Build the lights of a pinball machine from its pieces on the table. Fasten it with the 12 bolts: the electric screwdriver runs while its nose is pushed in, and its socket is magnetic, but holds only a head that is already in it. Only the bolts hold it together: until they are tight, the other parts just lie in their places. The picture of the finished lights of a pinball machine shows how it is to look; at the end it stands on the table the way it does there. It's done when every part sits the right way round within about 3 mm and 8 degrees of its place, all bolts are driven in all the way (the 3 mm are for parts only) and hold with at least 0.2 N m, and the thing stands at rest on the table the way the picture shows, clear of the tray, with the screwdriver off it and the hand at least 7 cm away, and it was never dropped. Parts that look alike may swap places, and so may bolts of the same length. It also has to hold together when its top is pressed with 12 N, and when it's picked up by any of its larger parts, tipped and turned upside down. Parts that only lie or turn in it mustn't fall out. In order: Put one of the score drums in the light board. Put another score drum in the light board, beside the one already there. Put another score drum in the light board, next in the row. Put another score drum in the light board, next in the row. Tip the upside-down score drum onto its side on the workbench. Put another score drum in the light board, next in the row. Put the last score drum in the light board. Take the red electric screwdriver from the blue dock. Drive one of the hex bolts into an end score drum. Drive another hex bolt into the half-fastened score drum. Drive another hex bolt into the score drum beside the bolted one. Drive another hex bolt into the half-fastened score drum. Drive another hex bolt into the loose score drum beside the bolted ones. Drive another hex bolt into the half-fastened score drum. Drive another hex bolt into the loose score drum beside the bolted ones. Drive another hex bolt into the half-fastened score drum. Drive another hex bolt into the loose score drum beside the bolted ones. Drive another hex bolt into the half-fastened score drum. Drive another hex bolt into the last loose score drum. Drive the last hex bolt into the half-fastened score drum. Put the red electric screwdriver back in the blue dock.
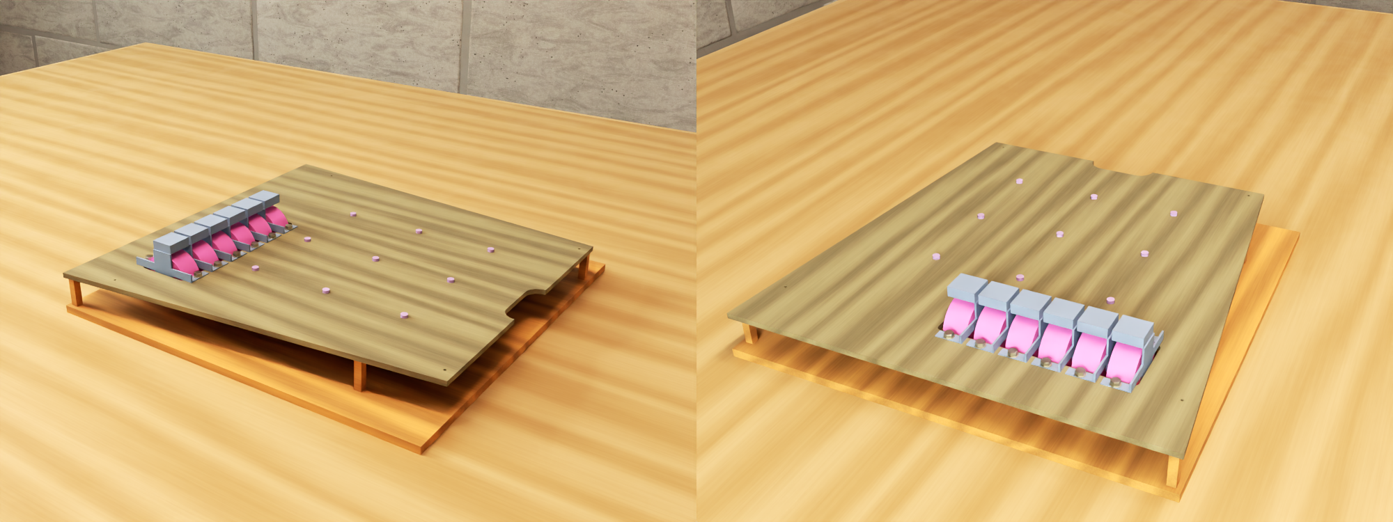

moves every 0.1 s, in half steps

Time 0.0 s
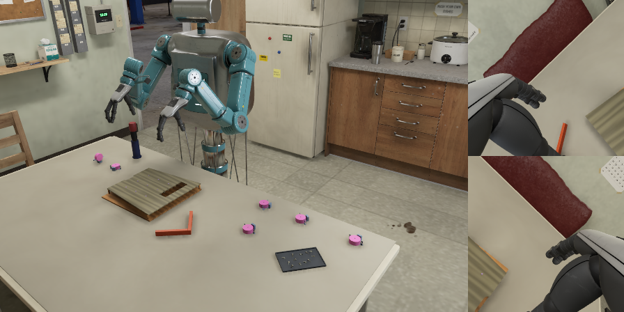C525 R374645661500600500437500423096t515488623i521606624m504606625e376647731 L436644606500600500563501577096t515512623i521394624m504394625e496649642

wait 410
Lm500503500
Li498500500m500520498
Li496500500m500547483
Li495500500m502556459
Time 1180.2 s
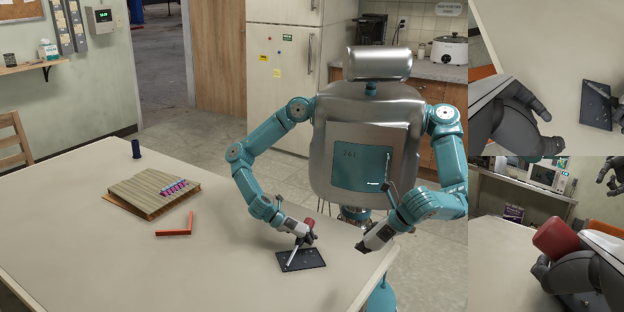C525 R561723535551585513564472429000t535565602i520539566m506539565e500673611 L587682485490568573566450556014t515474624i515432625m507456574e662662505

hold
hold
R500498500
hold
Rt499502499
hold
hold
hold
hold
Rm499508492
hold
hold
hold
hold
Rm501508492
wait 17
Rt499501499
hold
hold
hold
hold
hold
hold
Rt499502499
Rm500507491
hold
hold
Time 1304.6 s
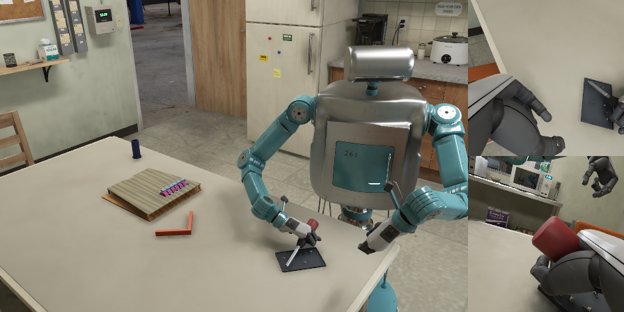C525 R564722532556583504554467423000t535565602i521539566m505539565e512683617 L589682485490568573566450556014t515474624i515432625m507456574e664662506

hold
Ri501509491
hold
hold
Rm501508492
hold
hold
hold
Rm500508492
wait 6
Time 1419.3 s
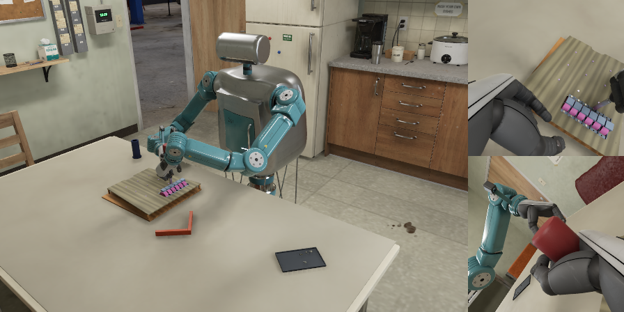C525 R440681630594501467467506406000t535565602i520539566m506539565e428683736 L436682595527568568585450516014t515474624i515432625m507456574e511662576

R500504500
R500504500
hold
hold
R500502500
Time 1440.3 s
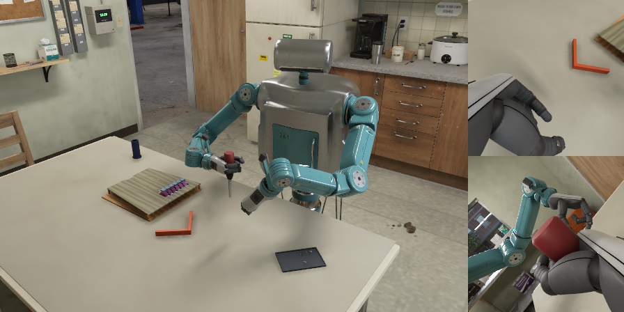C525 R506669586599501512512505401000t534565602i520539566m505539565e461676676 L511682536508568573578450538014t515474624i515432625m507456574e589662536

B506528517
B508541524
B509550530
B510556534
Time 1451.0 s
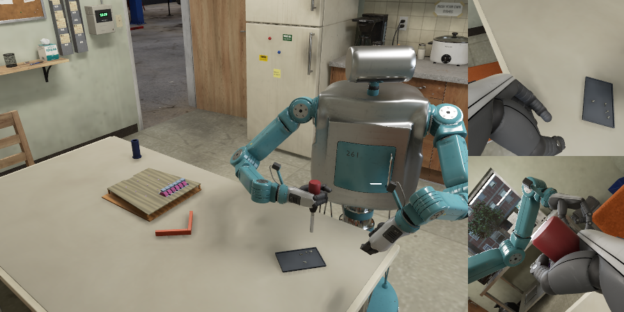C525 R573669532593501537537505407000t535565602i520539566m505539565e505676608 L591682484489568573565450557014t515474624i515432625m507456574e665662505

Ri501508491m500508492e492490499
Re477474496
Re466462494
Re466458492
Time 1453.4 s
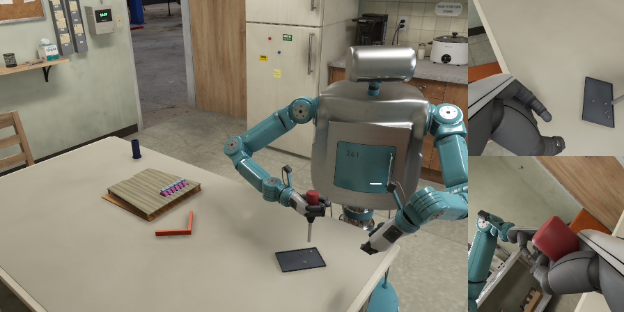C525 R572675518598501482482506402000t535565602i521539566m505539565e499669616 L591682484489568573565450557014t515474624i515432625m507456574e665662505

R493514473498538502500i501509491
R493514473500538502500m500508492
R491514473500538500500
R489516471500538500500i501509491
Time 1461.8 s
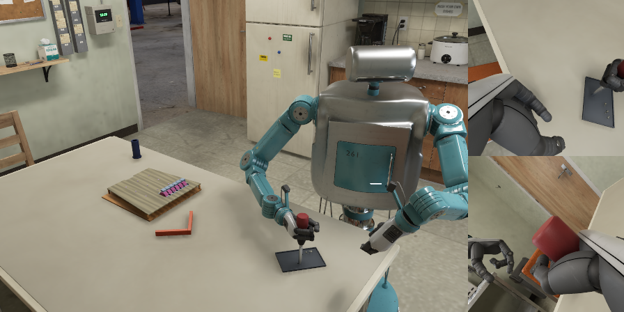C525 R563691508595501469469506405000t535565602i521539566m505539565e515684617 L591681485489568573565450557014t515474624i515432625m507456574e665662505

R488502512500462500500
R486502513500462500500i500509492
R484502511500462500500
R484502511500462500500
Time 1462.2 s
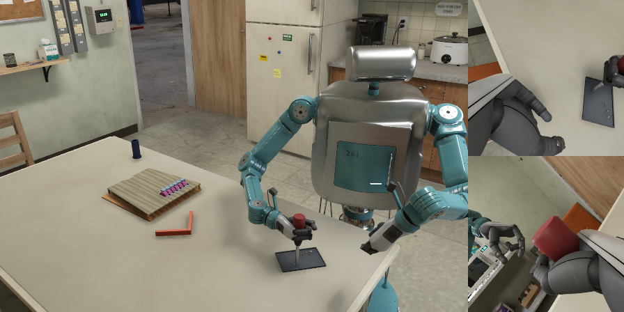C525 R561691511600501496496506400000t535565602i520539566m505539565e512683609 L591682485489568573565450557014t515474624i515432625m507456574e665662505

R484502511500462500500
R484502511500462500500
R481504509500462500500
R479502510500462500500
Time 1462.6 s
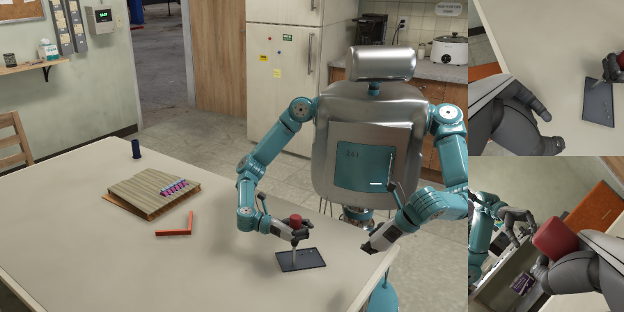C525 R557691515597501523523506403000t535565602i520539566m505539565e511681598 L591682485489568573565450557014t515474624i515432625m507456574e665662505

R479502508502462500500
R479502510502462502500
R479502508500462502500
R477502506500462500500
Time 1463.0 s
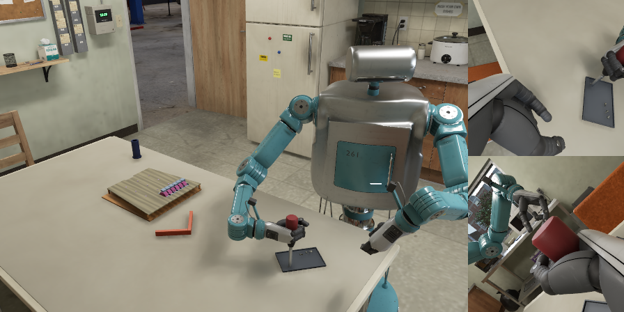C525 R552691518587501549548506413000t535565602i520539566m505539565e512677584 L591682485489568573565450557014t515474624i515432625m507456574e665662505

R476502504500466500500i502509491
R480504501500474502500
R485502496500484502500
R491500493502492500500
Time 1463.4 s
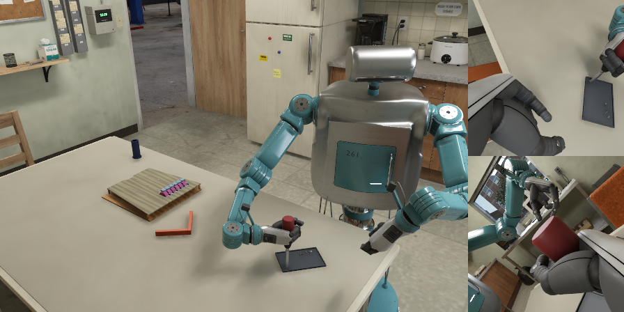C525 R547691519577502564564506423000t535565602i520539566m505539565e515672571 L591682485489568573565450557014t515474624i515432625m507456574e665662505

R495500493
hold
hold
R502502498
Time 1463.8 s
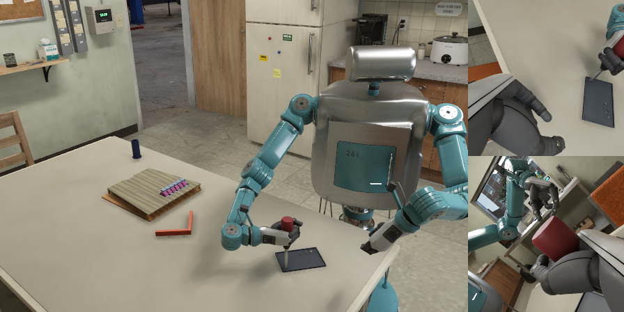C525 R547691519576501565565507424000t535565602i520539566m505539565e516670569 L591682485489568573565450557014t515474624i515432625m507456574e665662505

Ri501509492
hold
hold
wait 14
R500502500500500500500i500509492
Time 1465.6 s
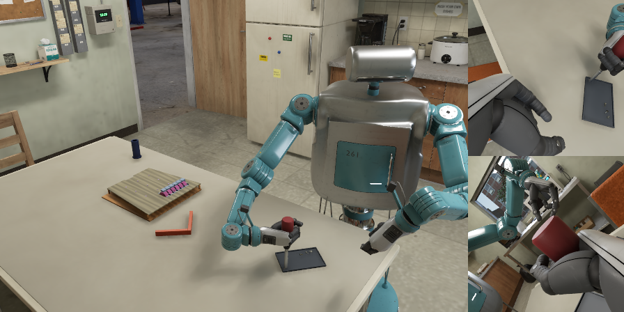C525 R547691518576501565565507424000t535565602i520539566m505539565e516670569 L591682485489568573565450557014t515474624i515432625m507456574e665662505

hold
hold
hold
hold
hold
Ri502509491
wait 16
Ri501509492
hold
hold
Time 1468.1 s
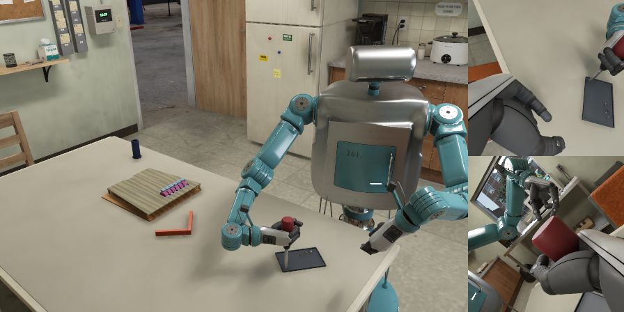C525 R547691518576501565565507424000t535565602i520539566m505539565e516670569 L591682485489568573565450557014t515474624i515432625m507456574e665662505

hold
R500500498
R499500494
R496502490
R496502490
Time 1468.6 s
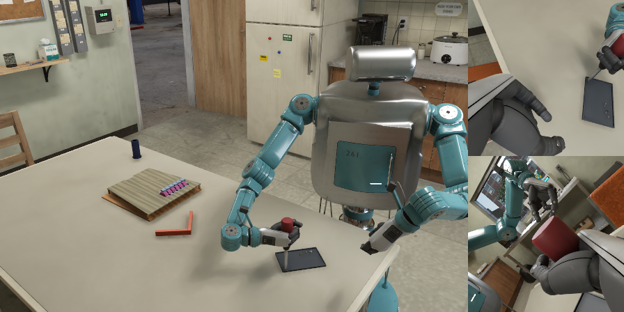C525 R546691517576501565565507424000t535565602i520539566m505539565e516669567 L591681485489568573565450557014t515474624i515432625m507456574e665662505

R494500491
hold
R498502498
R498502502
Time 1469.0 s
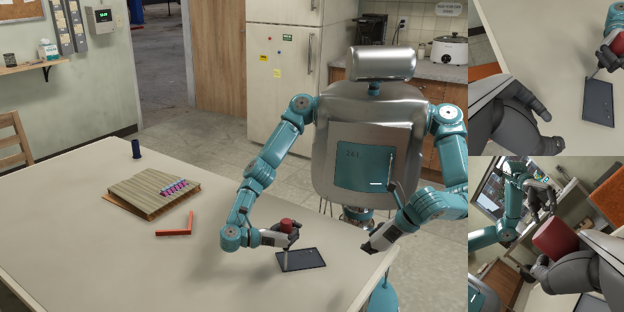C525 R546691516576501565565507424000t535565602i520539566m505539565e517668565 L591681485489568573565450557014t515474624i515432625m507456574e665662505

R501502504
R501502504
R501500504
hold
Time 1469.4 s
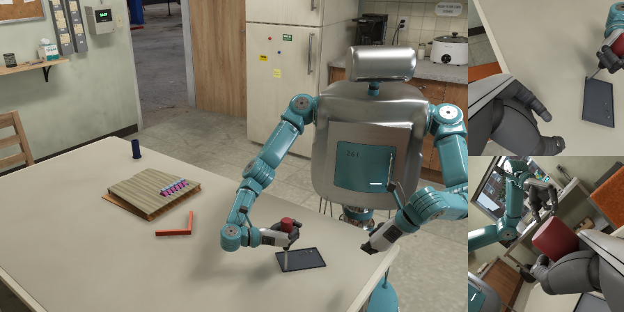C525 R546691517576501565565506424000t535565602i520539566m505539565e517669566 L591682485489568573565450557014t515474624i515432625m507456574e665662505

R500496502
R503494506494502503500
R508492513489502506500
R514500524480502514500
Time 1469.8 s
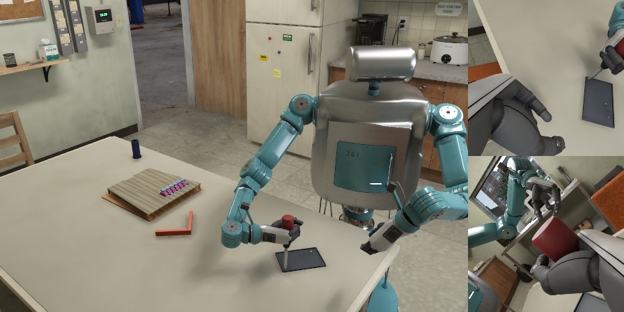C525 R547690519576507565564505424000t535565602i520539566m505539565e514671571 L591682484489568573565450557014t515474624i515432625m507456574e665662505

R522512533473502519500e466514565
R524520536467504520500
R524524536467504520500
R524528534467504520500
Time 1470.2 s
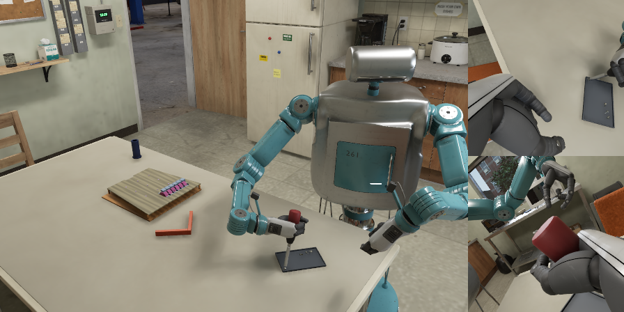C525 R552696526574533558563497422000t535565602i520539566m505539565e508674585 L591682485489568573565450557014t515474624i515432625m507456574e665662505

R521532531465504520500m501508491
R521534529465502520500
R520536525467502520500
R518538521467504520500
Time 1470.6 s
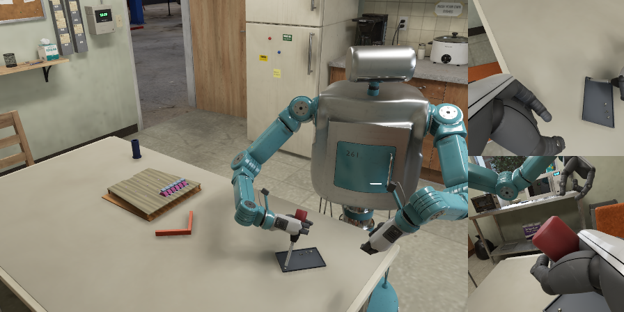C525 R557705532569556546562487423000t535565602i520539566m506539565e506676596 L591682484489568573565450557014t515474624i515432625m507456574e665662505

R516538520467504520500m500508492e490500548
R513538518467504520500
R515540518467502520500
R515542514467502520500
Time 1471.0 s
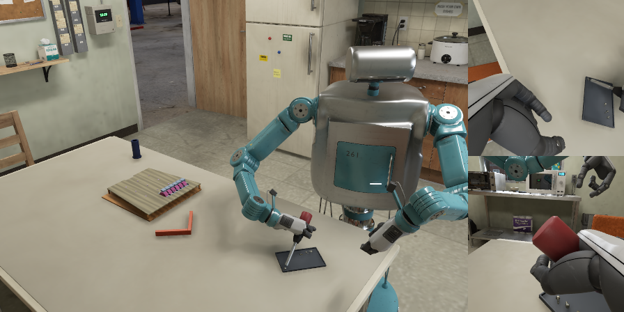C525 R560714535560575529564478426000t535565602i520539566m506539565e505676606 L591682485489568573565450557014t515474624i515432625m507456574e665662505

R510542512467504522500
R506536509472504517500
R505526503482502511500
R502516500491500506500
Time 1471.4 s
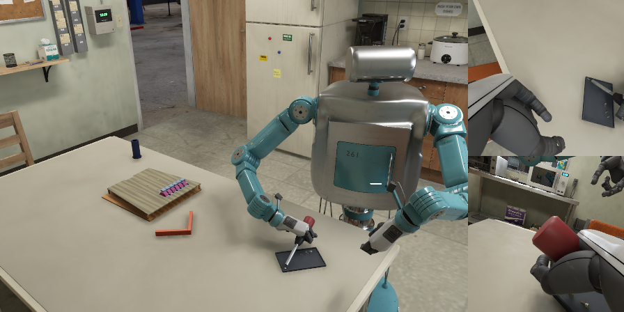C525 R561722536551585514565472429000t535565602i520539566m506539565e506677613 L591682485489568573565450557014t515474624i515432625m507456574e665662505

R500508498496500503500
hold
R500500500
Rm499508492
hold
R500498500498500500500
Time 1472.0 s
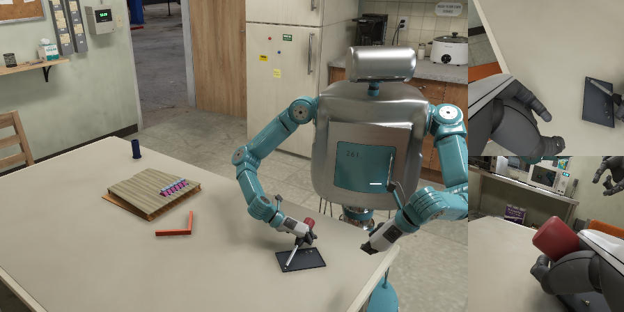C525 R561723536551585513565472429000t535565602i520539566m505539565e507678613 L591682484489568573565450557014t515474624i515432625m507456574e665662505

hold
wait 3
Rm501508493
hold
hold
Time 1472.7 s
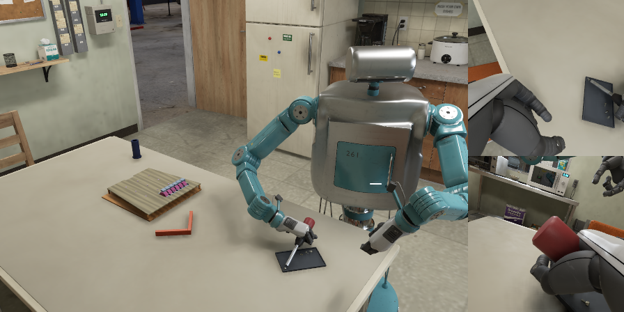C525 R561723535551585513565472429000t535565602i520539566m506539565e507678613 L591682484489568573565450557014t515474624i515432625m507456574e665662505

hold
Ri502508491
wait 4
Ri501509491
hold
Rm499508492
Ri501509491
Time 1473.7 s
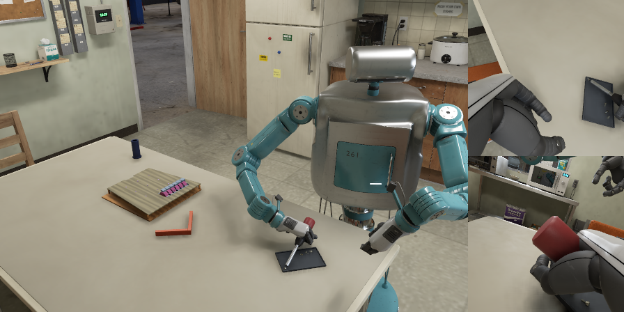C525 R561723535551585513565472429000t535565602i520539566m505539565e507678613 L591682484489568573565450557014t515474624i515432625m507456574e665662505

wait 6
Rm501508492
hold
hold
hold
hold
hold
Ri501509492
hold
hold
hold
Rm500508492
hold
hold
hold
Rm499508492
hold
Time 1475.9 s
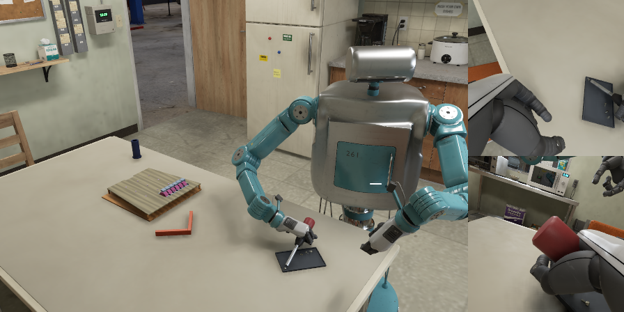C525 R561723535551585513565472429000t535565602i520539566m505539565e507678613 L591682484489568573565450557014t515474624i515432625m507456574e665662505

hold
hold
hold
hold
Rm501508492
hold
hold
hold
hold
hold
hold
hold
Ri501509491
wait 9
Rm499508492
hold
hold
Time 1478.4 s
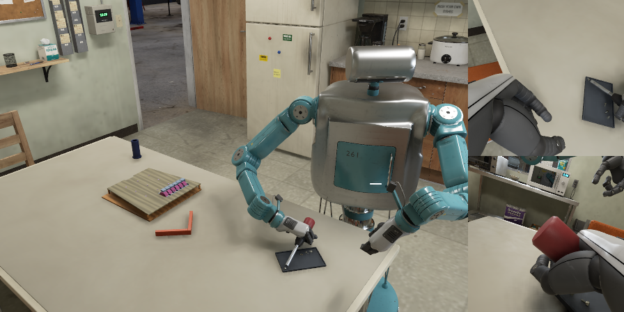C525 R561723535551585513565472429000t535565602i520539566m505539565e507678613 L591682484489568573565450557014t515474624i515432625m507456574e665662505

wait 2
Rm501508492
hold
R500500498
R502504498500502500500
R502506498
R502506498
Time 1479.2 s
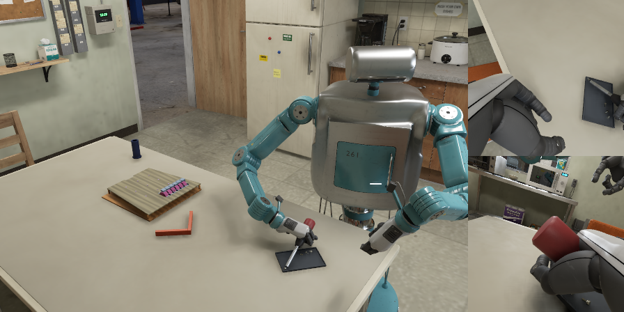C525 R561723535552585512564471429000t535565602i520539566m506539565e507678613 L591682484489568573565450557014t515474624i515432625m507456574e665662505

hold
hold
hold
hold
hold
hold
hold
hold
Ri502509491
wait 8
Rm499508492
hold
hold
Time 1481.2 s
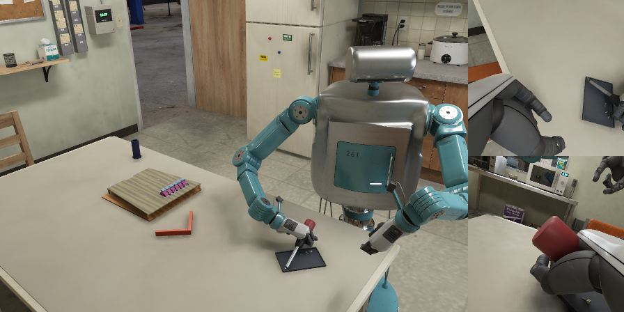C525 R561724535551585512564471429000t535565602i521539566m505539565e507679613 L591682485489568573565450557014t515474624i515432625m507456574e665662505

R500500500502500500500i501509492
Rm500508492
hold
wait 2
R497498496m501508492
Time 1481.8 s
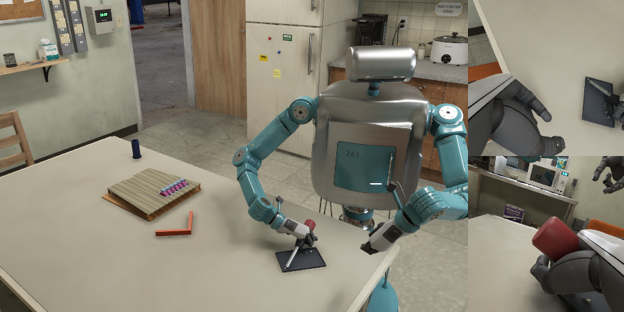C525 R561724535551585513564472429000t535565602i520539566m505539565e507679613 L591682485489568573565450557014t515474624i515432625m507456574e665662505

R495498495
R495498493
R497498494i501508491
R497498496
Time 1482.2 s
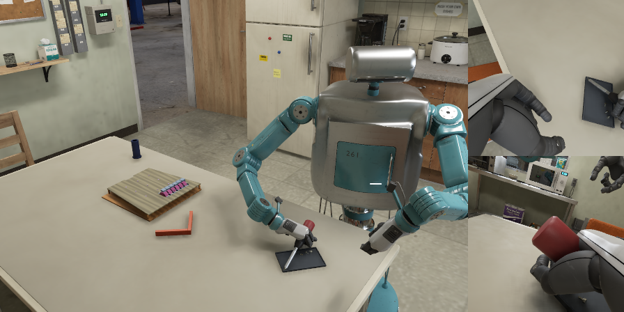C525 R560724534551585513564472429000t535565602i520539566m506539565e508679612 L591682485489568573565450557014t515474624i515432625m507456574e665662505

R497500496
hold
R498500498
R498498498
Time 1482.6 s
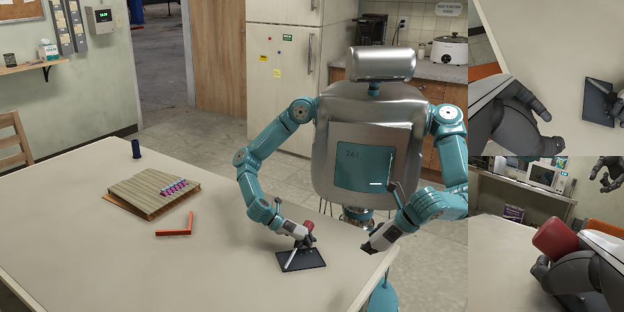C525 R560724533551585513564472429000t535565602i520539566m506539565e508679611 L591682485489568573565450557014t515474624i515432625m507456574e665662505

R500496498
hold
R500496500m500508492
R500496500
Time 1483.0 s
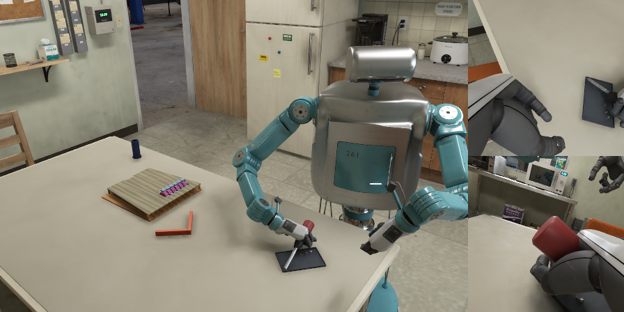C525 R560723533552585513564472429000t535565602i520539566m506539565e507679611 L591682485489568573565450557014t515474624i515432625m507456574e665662505

hold
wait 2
R500500498
R498502498
hold
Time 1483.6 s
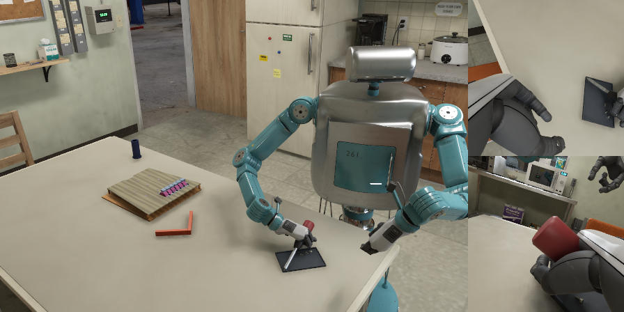C525 R560723533552585513564472429000t535565602i520539566m506539565e508679611 L591682485489568573565450557014t515474624i515432625m507456574e665662505

hold
Rm499508492
hold
hold
R500498498500500500500
Rm500508492
hold
hold
hold
Rm501508492
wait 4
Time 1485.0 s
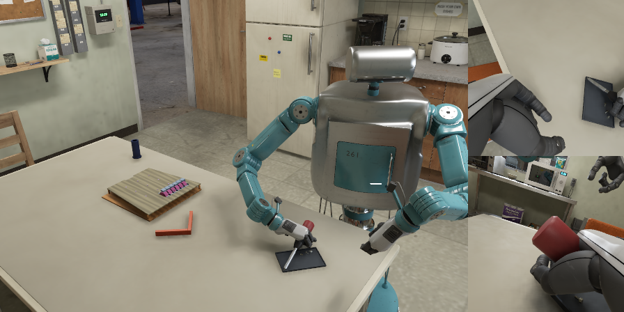C525 R560724533551585512564472428000t535565602i520539566m506539565e508679611 L591682485489568573565450557014t515474624i515432625m507456574e665662505

Rm500508492
hold
hold
hold
hold
hold
Ri501509492
hold
hold
Rm499508492
hold
hold
hold
Rm500508492
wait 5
Rm501508492
hold
Ri501509491
hold
hold
hold
hold
Rm500508492
hold
hold
hold
R500496502
R505486505
R512472508504502497500
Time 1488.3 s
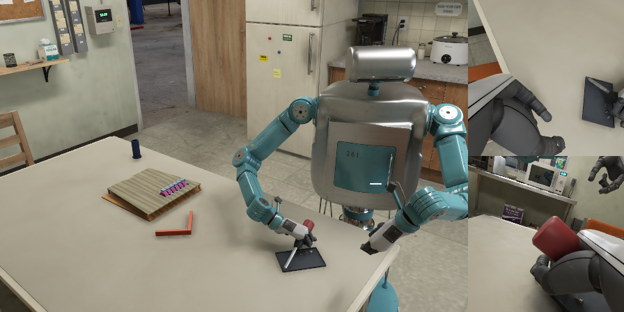C525 R560722533552585513564472428000t535565602i520539566m506539565e507678612 L591682484489568573565450557014t515474624i515432625m507456574e665662505

R521458507510504490500m499508492
R529448503515506483500
R530440497521510478500
R527438493522510476500
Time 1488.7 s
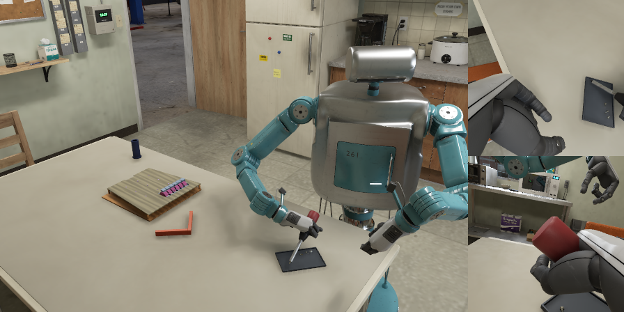C525 R566712534561577519557473422000t535565602i520539566m505539565e506677612 L591682484489568573565450557014t515474624i515432625m507456574e665662505

R525438492522510474500
R524440488524512474500
R524442486524512474500m501508492
R522442484522510476500
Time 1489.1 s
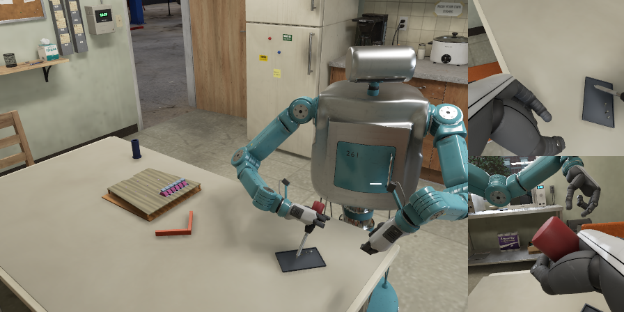C525 R572698532577559525545478414000t535565602i520539566m505539565e506678609 L591682485489568573565450557014t515474624i515432625m507456574e665662505

R519444483522510476500e498498486
R519444483522512476500
R518448485522512474500
R513450484522512474500
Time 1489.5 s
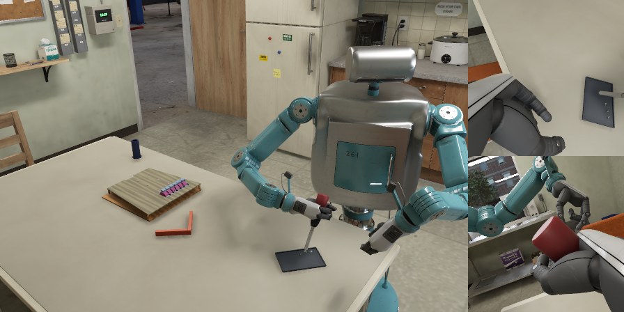C525 R576686528588539527535485407000t535565602i520539566m506539565e507678607 L591682484489568573565450557014t515474624i515432625m507456574e665662505

R511452482524510476500
R511452480524510476500
R511458480522512476500
R507460481522512476500
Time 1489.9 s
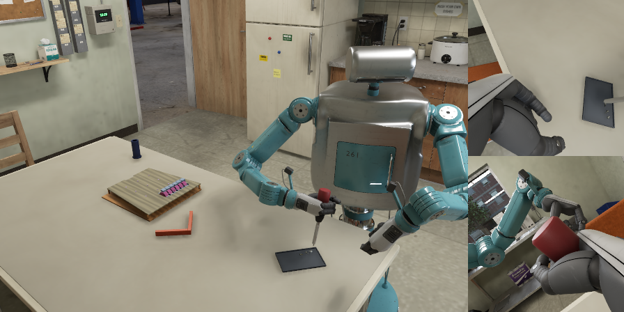C525 R579675524596517524525497403000t535565602i520539566m506539565e508679605 L591682484489568573565450557014t515474624i515432625m507456574e665662505

R505464481520510476500
R503472483517508481500
R500486490
Rm500508493
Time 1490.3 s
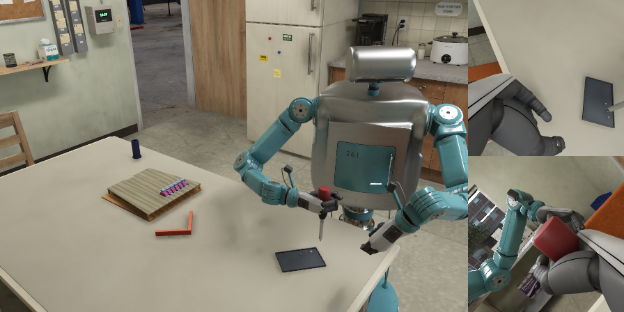C525 R580669520598501520520505402000t535565602i520539566m506539565e508679604 L591682484489568573565450557014t515474624i515432625m507456574e665662505

R500498500
hold
hold
Ri502509491
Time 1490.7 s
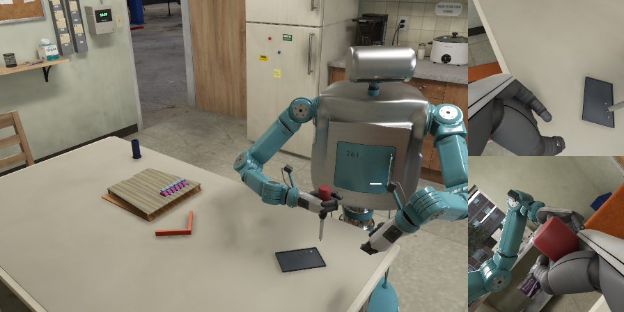C525 R580669520598501520520505402000t535565602i520539566m505539565e508679604 L591682484489568573565450557014t515474624i515432625m507456574e665662505

hold
Rm500508492
hold
hold
R500500500
hold
hold
hold
hold
hold
Ri501509492
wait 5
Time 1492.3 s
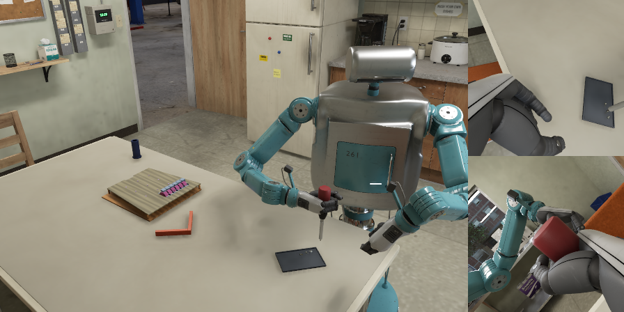C525 R580669520598501520520505402000t535565602i520539566m505539565e509679604 L591682484489568573565450557014t515474624i515432625m507456574e665662505

B499497498
B497488493
B495476485
B492464478
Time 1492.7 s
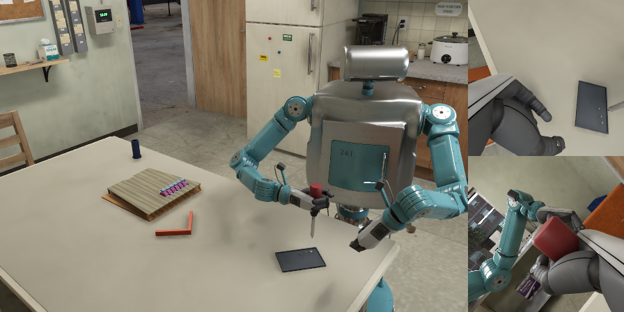C525 R571669526599501517517505402000t535565602i520539566m505539565e504680609 L581682489491568573567450555014t515474624i515432625m507456574e659662507

B489454472
R498498502500502502500 B486446467
Ri501509491 B485442464
B485440463
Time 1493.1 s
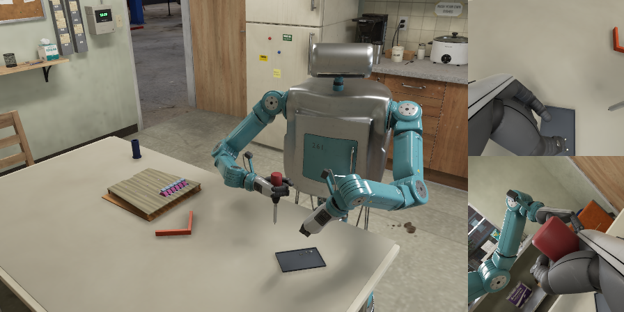C525 R542669546600501506506506400000t535565602i520539566m505539565e485679634 L548682509499568574572450547014t515474624i515432625m507456574e629662517

B485441464
B486445466
B488451470
B490460475
